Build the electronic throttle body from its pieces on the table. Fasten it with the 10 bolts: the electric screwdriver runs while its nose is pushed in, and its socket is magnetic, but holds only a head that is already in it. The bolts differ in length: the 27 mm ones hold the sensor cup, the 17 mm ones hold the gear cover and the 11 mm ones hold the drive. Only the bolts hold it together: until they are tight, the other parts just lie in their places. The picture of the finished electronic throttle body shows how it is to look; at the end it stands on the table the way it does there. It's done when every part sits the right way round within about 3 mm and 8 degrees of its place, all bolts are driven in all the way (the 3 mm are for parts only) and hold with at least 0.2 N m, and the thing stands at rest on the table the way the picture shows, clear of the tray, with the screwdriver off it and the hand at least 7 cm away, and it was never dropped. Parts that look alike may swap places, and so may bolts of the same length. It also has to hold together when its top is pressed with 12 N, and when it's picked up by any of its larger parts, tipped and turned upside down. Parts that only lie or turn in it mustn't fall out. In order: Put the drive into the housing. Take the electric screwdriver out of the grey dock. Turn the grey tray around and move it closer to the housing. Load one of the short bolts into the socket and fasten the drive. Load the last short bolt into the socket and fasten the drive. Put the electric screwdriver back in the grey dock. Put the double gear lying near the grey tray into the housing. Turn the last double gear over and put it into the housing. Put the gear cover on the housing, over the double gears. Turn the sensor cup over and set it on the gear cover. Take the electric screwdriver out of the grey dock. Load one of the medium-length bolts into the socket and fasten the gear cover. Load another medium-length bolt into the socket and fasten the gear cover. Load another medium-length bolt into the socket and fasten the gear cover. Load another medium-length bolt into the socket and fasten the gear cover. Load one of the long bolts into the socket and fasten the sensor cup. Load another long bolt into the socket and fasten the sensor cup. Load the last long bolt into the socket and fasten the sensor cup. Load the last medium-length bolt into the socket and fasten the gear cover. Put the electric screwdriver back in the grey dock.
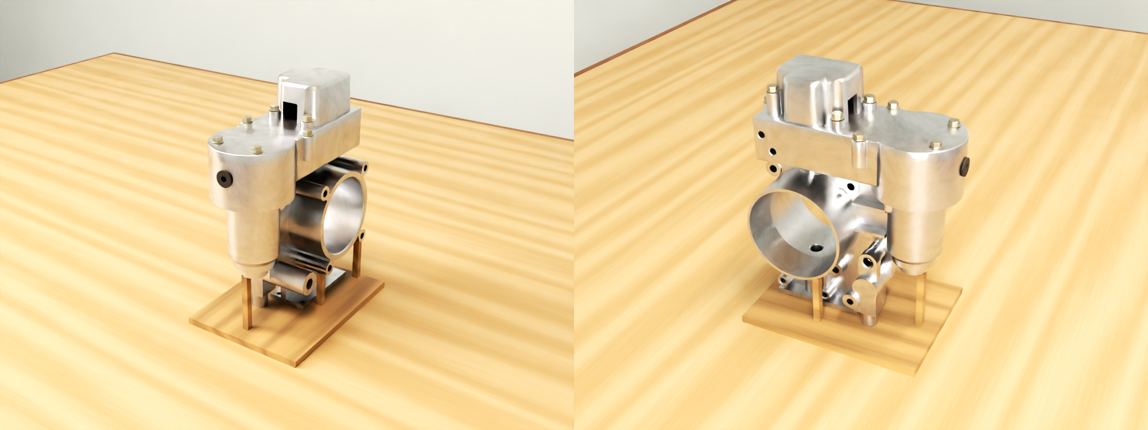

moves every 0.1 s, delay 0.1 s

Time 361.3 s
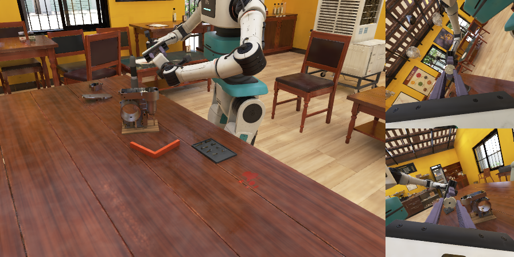C526 R463578587524500403416550479040e486569716 L464578580475500597563576516021e543555479

L498499514
L498499512
L498500510
R500500500 L497501509
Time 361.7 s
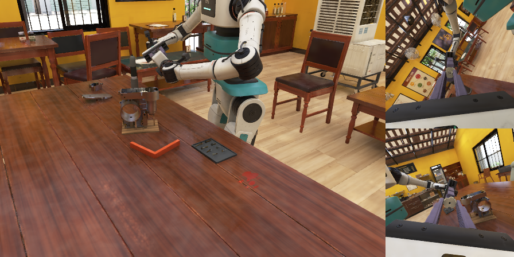C526 R463578587524500403416550479040e486568716 L463577586476501597563576515021e541558482

L498500506
L498500504
L499500502
hold
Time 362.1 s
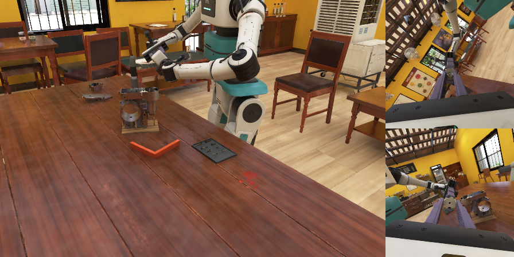C526 R463578587524500403416550479040e486568716 L462578589476501597563576515021e539560483

R501500499
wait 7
L500500501500500500497
hold
hold
L500500501500500500496
hold
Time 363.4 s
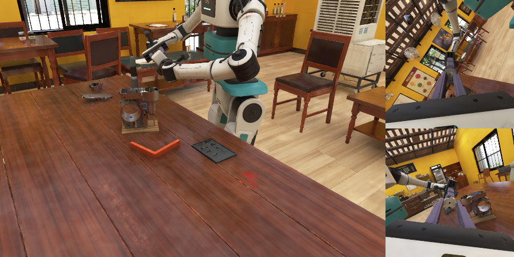C526 R463578588524500403416550479040e486568716 L462578589476501597563576515019e539560483

L500499501500500500497
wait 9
L500499501500500501492
L500499501500500501492
L500500501501500500492
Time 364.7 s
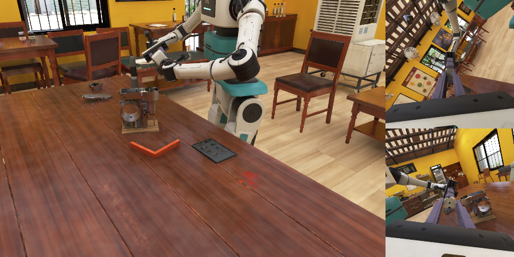C526 R463578588524500403416550479040e486568716 L462578589475501597562577515017e539559482

hold
hold
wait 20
R501500499500500500514
R501500499500500500512
